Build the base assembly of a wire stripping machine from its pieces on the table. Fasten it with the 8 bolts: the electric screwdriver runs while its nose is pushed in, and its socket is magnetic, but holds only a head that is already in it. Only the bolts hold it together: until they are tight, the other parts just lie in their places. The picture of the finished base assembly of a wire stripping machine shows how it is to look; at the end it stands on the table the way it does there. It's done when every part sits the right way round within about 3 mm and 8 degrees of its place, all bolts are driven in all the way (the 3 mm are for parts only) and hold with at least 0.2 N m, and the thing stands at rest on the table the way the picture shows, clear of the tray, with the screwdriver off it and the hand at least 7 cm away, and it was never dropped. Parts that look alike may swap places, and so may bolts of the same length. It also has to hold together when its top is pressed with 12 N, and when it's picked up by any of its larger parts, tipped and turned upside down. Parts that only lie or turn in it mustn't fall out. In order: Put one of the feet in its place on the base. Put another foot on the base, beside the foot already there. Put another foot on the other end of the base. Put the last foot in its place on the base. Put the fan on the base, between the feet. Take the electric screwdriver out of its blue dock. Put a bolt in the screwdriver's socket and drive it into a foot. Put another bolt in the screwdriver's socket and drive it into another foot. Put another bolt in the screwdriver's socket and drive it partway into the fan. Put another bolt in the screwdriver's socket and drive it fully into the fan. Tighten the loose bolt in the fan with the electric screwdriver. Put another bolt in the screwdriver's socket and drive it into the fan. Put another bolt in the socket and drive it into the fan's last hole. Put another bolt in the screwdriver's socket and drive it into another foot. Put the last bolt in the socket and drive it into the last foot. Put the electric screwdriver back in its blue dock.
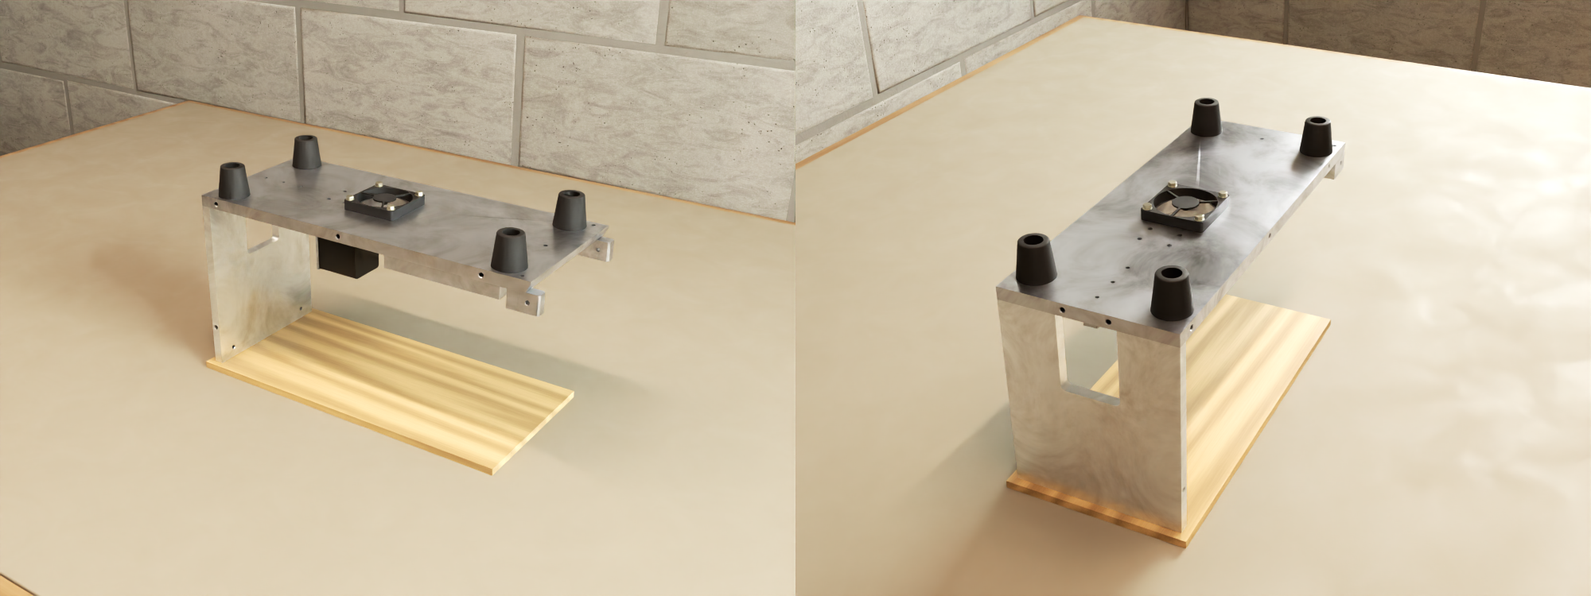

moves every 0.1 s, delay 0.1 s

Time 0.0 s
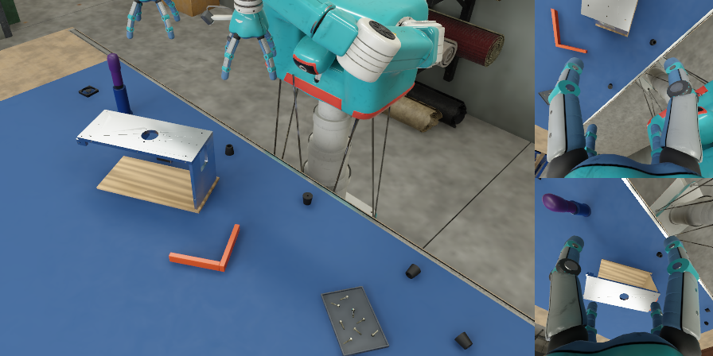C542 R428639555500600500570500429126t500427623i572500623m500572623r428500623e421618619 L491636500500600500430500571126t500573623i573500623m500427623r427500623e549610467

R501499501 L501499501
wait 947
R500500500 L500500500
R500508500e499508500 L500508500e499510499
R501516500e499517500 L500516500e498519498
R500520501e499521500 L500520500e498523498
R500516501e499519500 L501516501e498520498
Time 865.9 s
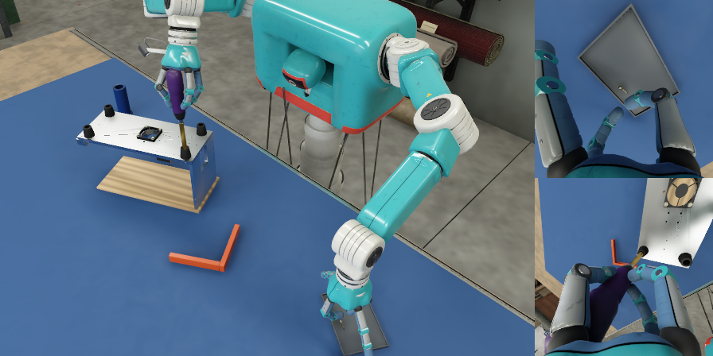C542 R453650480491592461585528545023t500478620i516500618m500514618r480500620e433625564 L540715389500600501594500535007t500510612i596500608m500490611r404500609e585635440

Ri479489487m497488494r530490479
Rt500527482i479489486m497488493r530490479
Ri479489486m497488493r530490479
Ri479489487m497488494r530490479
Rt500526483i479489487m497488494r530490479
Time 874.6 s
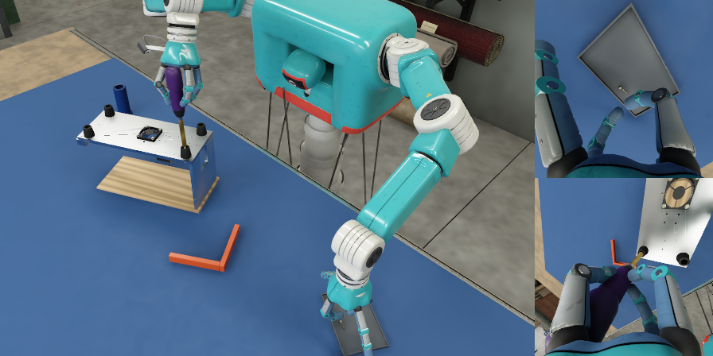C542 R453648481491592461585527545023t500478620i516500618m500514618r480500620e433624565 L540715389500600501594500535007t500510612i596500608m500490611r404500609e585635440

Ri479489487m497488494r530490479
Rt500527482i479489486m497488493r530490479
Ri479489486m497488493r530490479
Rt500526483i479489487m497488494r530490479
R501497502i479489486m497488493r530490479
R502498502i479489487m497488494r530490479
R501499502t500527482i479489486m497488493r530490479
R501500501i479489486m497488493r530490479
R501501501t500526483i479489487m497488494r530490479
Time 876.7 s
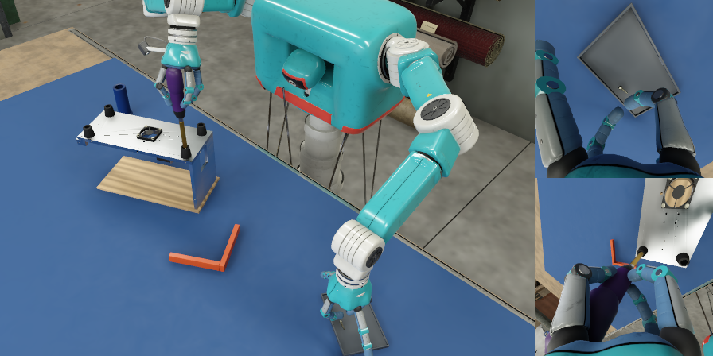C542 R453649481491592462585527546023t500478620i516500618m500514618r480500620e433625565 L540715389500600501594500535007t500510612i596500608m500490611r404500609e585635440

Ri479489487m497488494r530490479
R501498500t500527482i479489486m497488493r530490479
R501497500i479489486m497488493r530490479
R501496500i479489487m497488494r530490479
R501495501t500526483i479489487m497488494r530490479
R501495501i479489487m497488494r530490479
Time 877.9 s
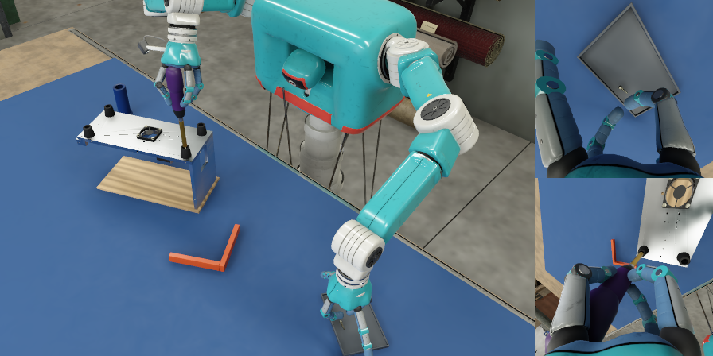C542 R453648480491592461585527545023t500478620i516500618m500514618r480500620e434624565 L540715389500600501594500535007t500510612i596500608m500490611r404500609e585635440

Rt500527482i479489486m497488493r530490479
Ri479489486m497488493r530490479
Rt500526483i479489487m497488494r530490479
Ri479489487m497488494r530490479
Ri479489487m497488494r530490479
Rt500527482i479489486m497488493r530490479
Ri479489486m497488493r530490479
Rt500526483i479489487m497488494r530490479
Ri479489486m497488493r530490479
Ri479489487m497488494r530490479
Rt500527482i479489486m497488493r530490479
Ri479489486m497488493r530490479
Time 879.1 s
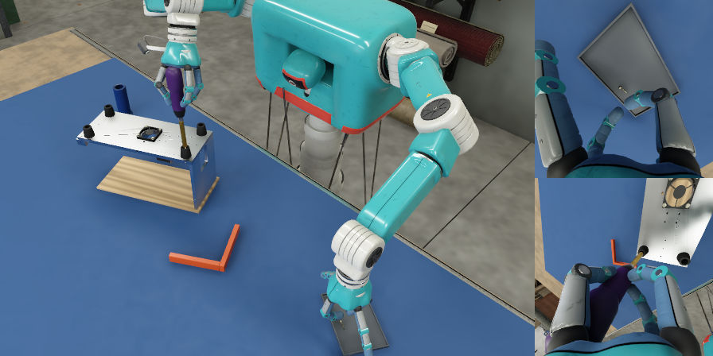C542 R453648480491592461585527545023t500478620i516500618m500514618r480500620e433624565 L540715389500600501594500535007t500510612i596500608m500490611r404500609e585635440

Rt500526483i479489487m497488494r530490479
Ri479489486m497488493r530490479
Ri479489486m497488493r530490478
Rt500527482i479489486m497488493r530490479
Ri479489486m497488493r530490479
Rt500526483i479489487m497488494r530490479
Ri479489486m497488493r530490479
Ri479489486m497488493r530490478
Rt500527482i479489486m497488493r530490479
Ri479489486m497488493r530490479
R500498502t500526483i479489487m497488494r530490479
Ri479489486m497488493r530490479
R500499501i479489486m497488493r530490478
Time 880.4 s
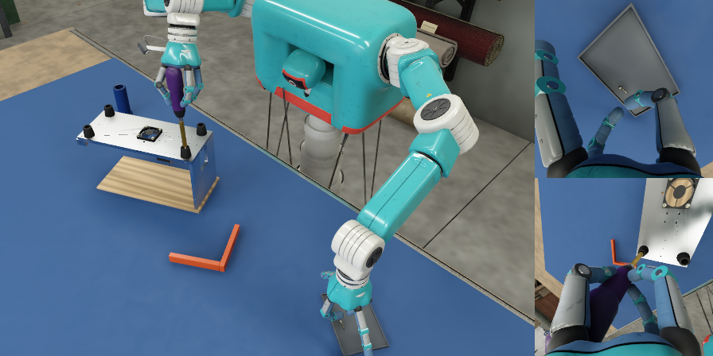C542 R453648481491592461585527546023t500478620i516500618m500514618r480500620e433624565 L540715389500600501594500535007t500510612i596500608m500490611r404500609e585635440

R501500501t500527482i479489486m497488493r530490479
R501501501i479489486m497488493r530490479
R500500501t500526483i479489487m497488494r530490479
R500500500i479489486m497488493r530490479
R500500500i479489486m497488493r530490478
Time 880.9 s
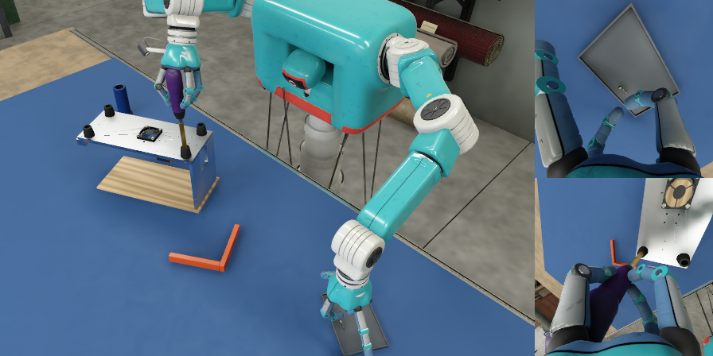C542 R453650481491592461585527545023t500478620i516500618m500514618r480500620e433625565 L540715389500600501594500535007t500510612i596500608m500490611r404500609e585635440

R500501500t500527482i479489486m497488493r530490479
R500502499i479489486m497488493r530490479
R500503499i479489487m497488494r530490479
R500498501t500526483i479489487m497488494r530490479
Ri479489487m497488494r530490479
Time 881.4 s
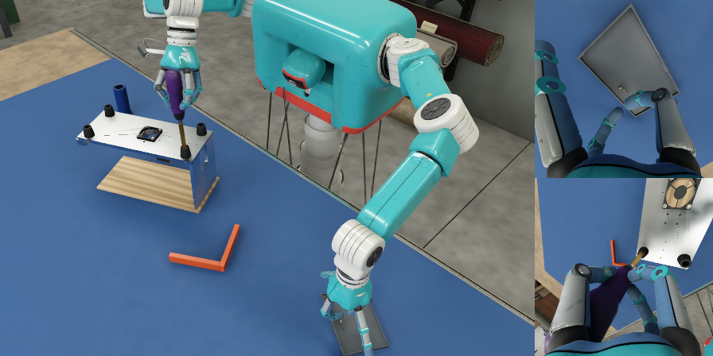C542 R453650480491592461585527546023t500478620i516500618m500514618r480500620e433625565 L540715389500600500594500535007t500510612i596500608m500490611r404500609e585635440

Ri479489487m497488494r530490479
Rt500527482i479489486m497488493r530490479
Ri479489486m497488493r530490479
Ri479489487m497488494r530490479
Rt500526483i479489487m497488494r530490479
Ri479489487m497488494r530490479
R501497500i479489487m497488494r530490479
R501496500t500527482i479489486m497488493r530490478
R501494501i479489486m497488493r530490478
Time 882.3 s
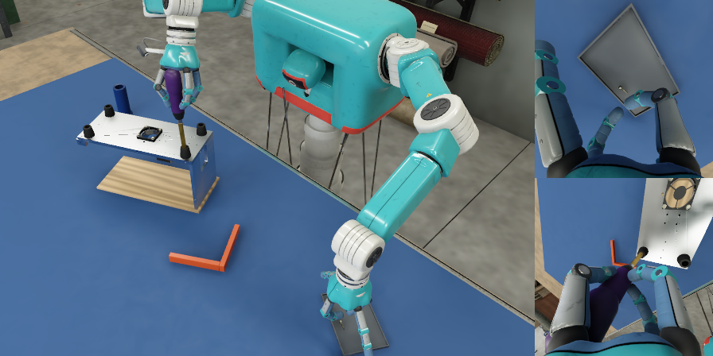C542 R453650480491592462585527545023t500478620i516500618m500514618r480500620e433625565 L540715389500600501594500535007t500510612i596500608m500490611r404500609e585635440

R501493501t500526483i479489487m497488494r530490479
R501494501i479489487m497488494r530490479
Ri479489487m497488494r530490479
Rt500527482i479489486m497488493r530490478
Ri479489486m497488493r530490478
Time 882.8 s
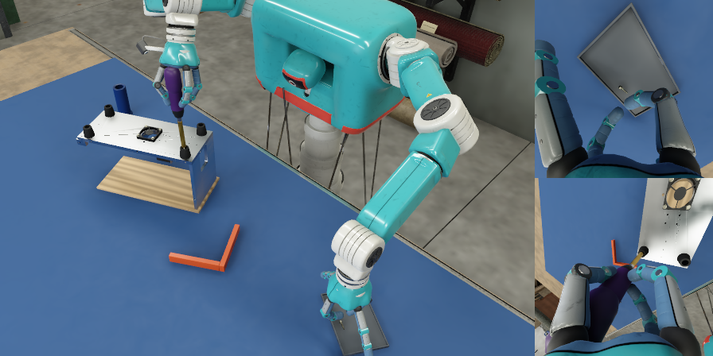C542 R453648480491592461585527545023t500478620i516500618m500514618r480500620e433624565 L540715389500600501594500535007t500510612i596500608m500490611r404500609e585635440

Rt500526483i479489487m497488494r530490479
Ri479489486m497488493r530490479
Ri479489487m497488494r530490479
Rt500526482i479489486m497488493r530490478
Ri479489486m497488493r530490478
Ri479489486m497488493r530490478
Rt500526483i479489486m497488493r530490479
Ri479489486m497488493r530490479
Ri479489486m497488493r530490479
Ri479489487m497488494r530490479
Ri479489487m497488494r530490479
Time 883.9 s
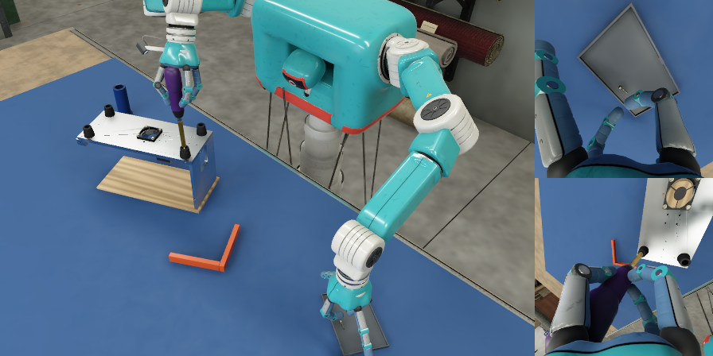C542 R453648480491592461585527545023t500478620i516500618m500514618r480500620e433624565 L540715389500600501594500535007t500510612i596500608m500490611r404500609e585635440

Ri479489487m497488494r530490479
Ri479489486m497488493r530490479
Ri479489486m497488493r530490479
Ri479489486m497488493r530490479
Ri479489487m497488494r530490479
Ri479489487m497488494r530490479
Ri479489487m497488494r530490479
Ri479489486m497488493r530490479
Ri479489486m497488493r530490479
Ri479489486m497488493r530490479
Ri479489487m497488494r530490479
Ri479489487m497488494r530490479
Ri479489486m497488493r530490479
Ri479489486m497488493r530490479
Ri479489486m497488493r530490479
Ri479489487m497488494r530490479
R501498501i479489487m497488494r530490479
R501499502i479489486m497488493r530490479
R501500502i479489486m497488493r530490479
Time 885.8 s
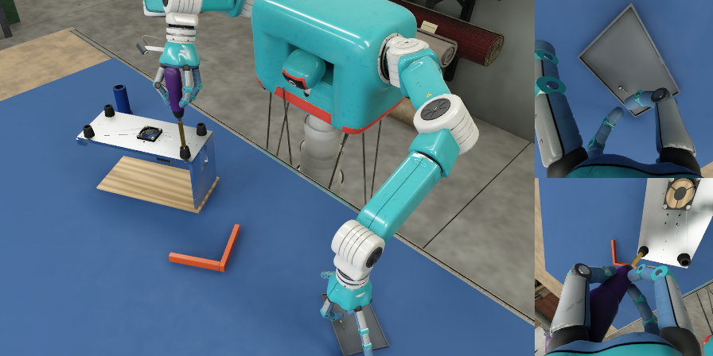C542 R453649480491592461585527546023t500478620i516500618m500514618r480500620e433624565 L540715389500600501594500535007t500510612i596500608m500490611r404500609e585635440

R501501501i479489486m497488493r530490479
R501501501i479489486m497488493r530490479
R501501501i479489486m497488493r530490479
R501500500i479489486m497488493r530490479
R501500500i479489486m497488493r530490479
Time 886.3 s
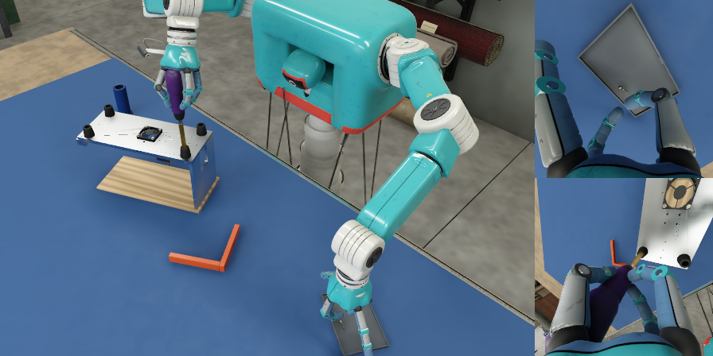C542 R453650480491592461585527545023t500478620i516500618m500514618r480500620e433625565 L540715389500600501594500535007t500510612i596500608m500490611r404500609e585635440

R500500500i479489486m497488493r530490479
R500500501i479489487m497488494r530490479
R500500501i479489487m497488494r530490479
R501500501i479489486m497488493r530490479
R502499501i479489486m497488493r530490479
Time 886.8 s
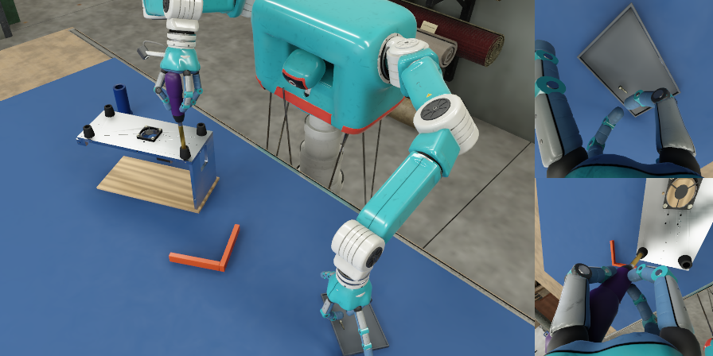C542 R453651480491592461585527545023t500478620i516500618m500514618r480500620e433626565 L540715389500600501594500535007t500510612i596500608m500490611r404500609e585635440

Ri479489486m497488493r530490479
R502498501i479489486m497488493r530490479
R502497502i479489486m497488493r530490479
Ri479489486m497488493r530490479
R500498502i479489486m497488493r530490479
R499498502i479489486m497488493r530490479
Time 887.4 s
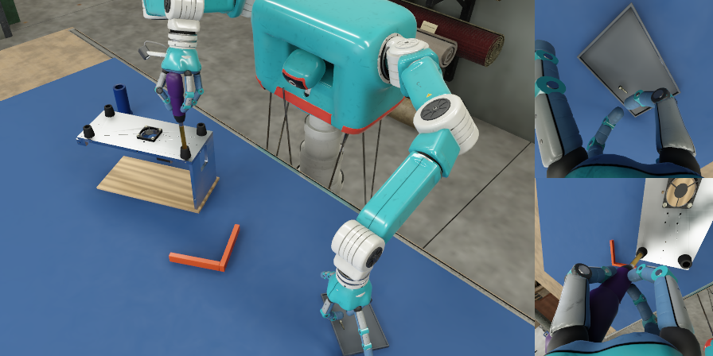C542 R453652480491592461585527545023t500478620i516500618m500514618r480500620e433626565 L540715389500600501594500535007t500510612i596500608m500490611r404500609e585635440

Ri479489486m497488493r530490479
R500498501i479489486m497488493r530490479
Ri479489486m497488493r530490479
R501498501i479489486m497488493r530490479
Ri479489486m497488493r530490479
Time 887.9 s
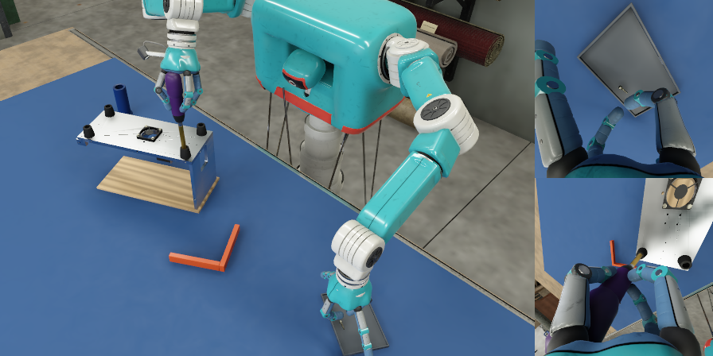C542 R453652480491592461585527545023t500478620i516500618m500514618r480500620e432626565 L540715389500600501594500535007t500510612i596500608m500490611r404500609e585635440

Ri479489486m497488493r530490479
Ri479489486m497488493r530490479
R501498501i479489486m497488493r530490479
Ri479489486m497488493r530490479
Ri479489486m497488493r530490479
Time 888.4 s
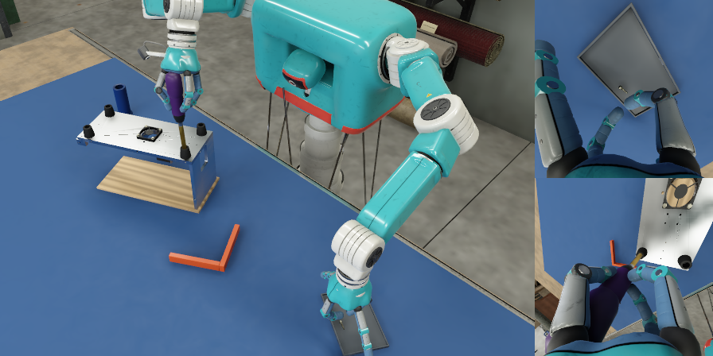C542 R453652480491592461585527545023t500478620i516500618m500514618r480500620e433626565 L540715389500600501594500535007t500510612i596500608m500490611r404500609e585635440

R501499501i479489486m497488493r530490479
R501501501i479489486m497488493r530490479
R501503501i479489487m497488494r530490479
R500504502i479489487m497488494r530490479
Ri479489487m497488494r530490479
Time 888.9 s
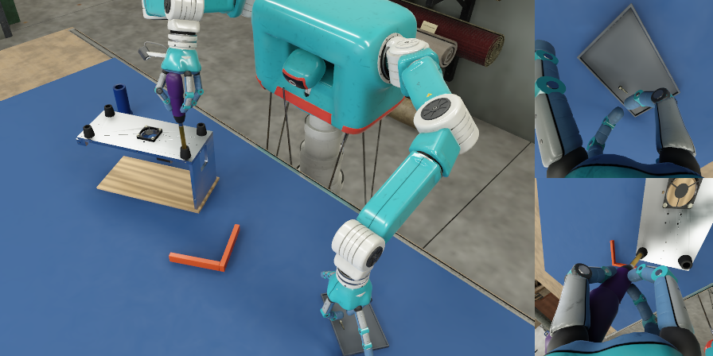C542 R453652480491591461585528545023t500478620i516500618m500514618r480500620e432626565 L540715389500600501594500535007t500510612i596500608m500490611r404500609e585635440

R500503501i479489487m497488494r530490479
R500504501i479489487m497488494r530490479
Ri479489487m497488494r530490479
Ri479489487m497488494r530490479
R500504501i479489487m497488494r530490479
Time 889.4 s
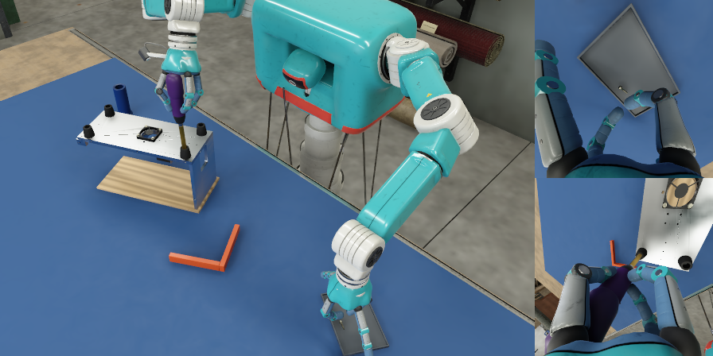C542 R453652481491591460585528545023t500478620i516500618m500514618r480500620e432627565 L540715389500600501594500535007t500510612i596500608m500490611r404500609e585635440

R500504502i479489487m497488494r530490479
Ri479489487m497488494r530490479
R501504501i479489487m497488494r530490479
Ri479489487m497488494r530490479
Ri479489487m497488494r530490479
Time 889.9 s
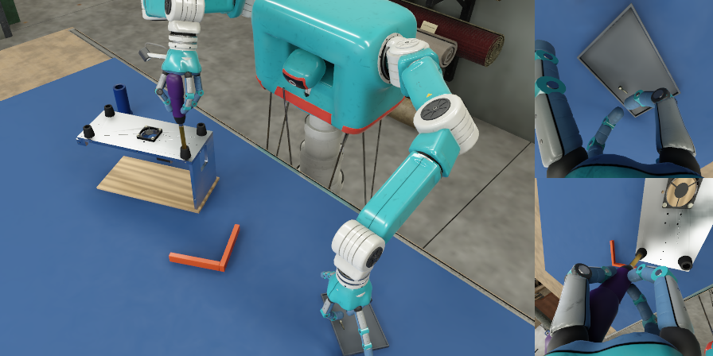C542 R453653481491591460585528545023t500478620i516500618m500514618r480500620e432627565 L540715389500600501594500535007t500510612i596500608m500490611r404500609e585635440

R501503500i479489487m497488494r530490479
R501504499i479489487m497488494r530490479
R500504500i479489487m497488494r530490479
Ri479489487m497488494r530490479
Ri479489487m497488494r530490479
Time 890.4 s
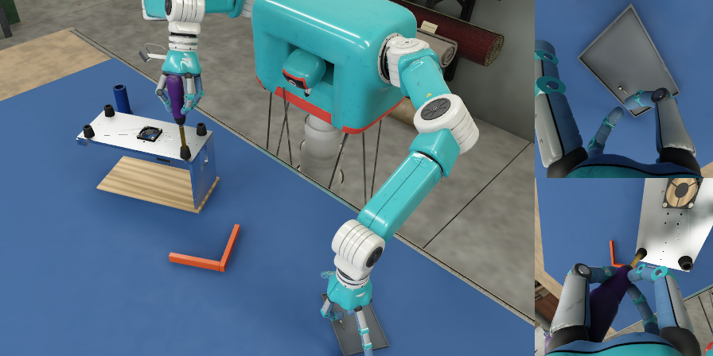C542 R453653480491591461585528545023t500478620i516500618m500514618r480500620e432627565 L540715389500600500594500535007t500510612i596500608m500490611r404500609e585635440

R500504501i479489487m497488494r530490479
Ri479489487m497488494r530490479
Ri479489487m497488494r530490479
Ri479489487m497488494r530490479
Ri479489487m497488494r530490479
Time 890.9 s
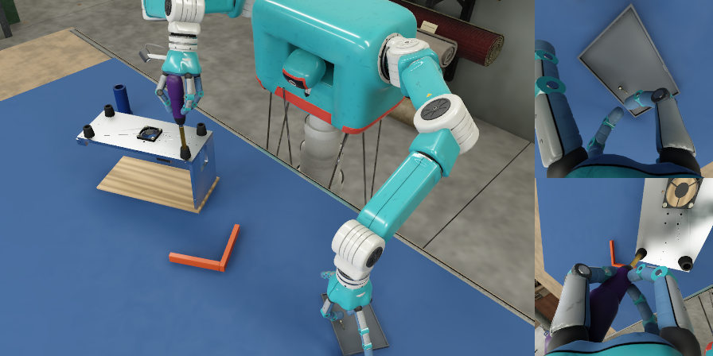C542 R453653480491591460585528545023t500478620i516500618m500514618r480500620e432627565 L540715389500600500594500535007t500510612i596500608m500490611r404500609e585635440

R500504501i479489487m497488494r530490479
Ri479489487m497488494r530490479
Ri479489487m497488494r530490479
R500504501i479489487m497488494r530490479
Ri479489487m497488494r530490479
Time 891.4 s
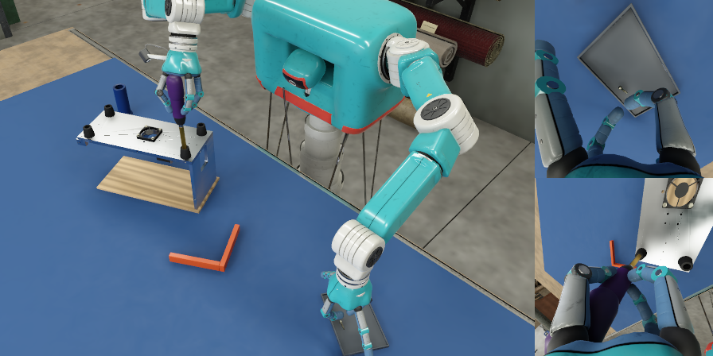C542 R453653481491591460585528545023t500478620i516500618m500514618r480500620e432627565 L540715389500600500594500535007t500510612i596500608m500490611r404500609e585635440

Ri479489487m497488494r530490479
Ri479489487m497488494r530490479
R500504501i479489487m497488494r530490479
Ri479489487m497488494r530490479
Ri479489487m497488494r530490479
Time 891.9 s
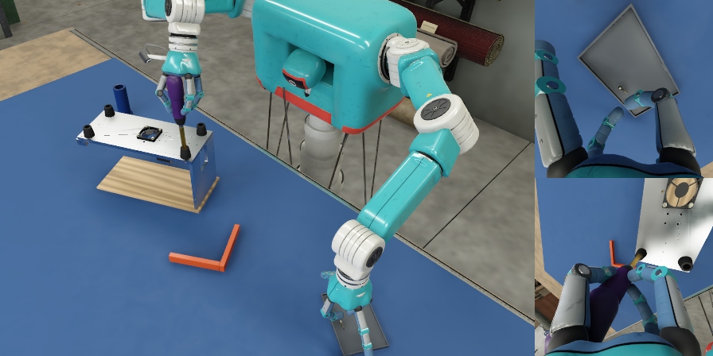C542 R453654481491591460585528545023t500478620i516500618m500514618r480500620e432627565 L540715389500600500594500535007t500510612i596500608m500490611r404500609e585635440

R500504501i479489487m497488494r530490479
Ri479489487m497488494r530490479
Ri479489487m497488494r530490479
R500504501i479489487m497488494r530490479
Ri479489487m497488493r530490478
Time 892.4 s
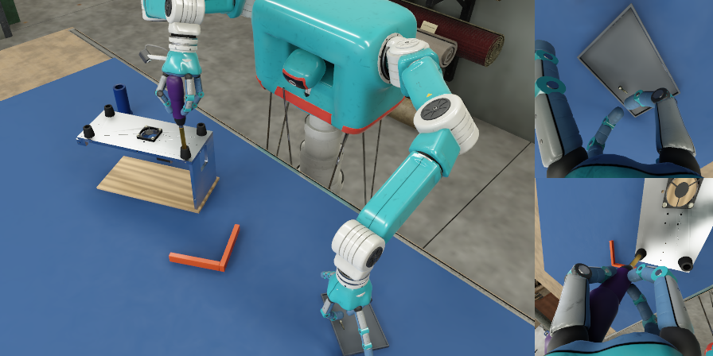C542 R453654481491591460585528545023t500478620i516500618m500514618r480500620e432627565 L540715389500600500594500535007t500510612i596500608m500490611r404500609e585635440

Ri479489487m497488493r530490478
R500504500i479489487m497488494r530490479
Ri479489487m497488494r530490479
R500504501i479489487m497488494r530490479
Ri479489487m497488493r530490478
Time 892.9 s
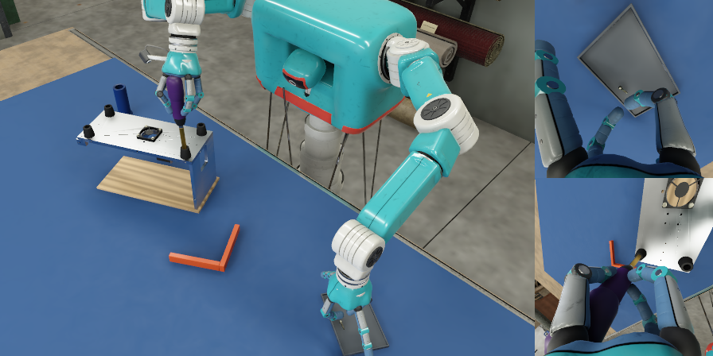C542 R453654481491591460585528545023t500478620i516500618m500514618r480500620e432627565 L540715389500600500594500535007t500510612i596500608m500490611r404500609e585635440

R500504501i479489487m497488493r530490478
Ri479489487m497488493r530490478
Ri479489487m497488494r530490479
R500504501i479489487m497488494r530490479
Ri479489487m497488493r531490478
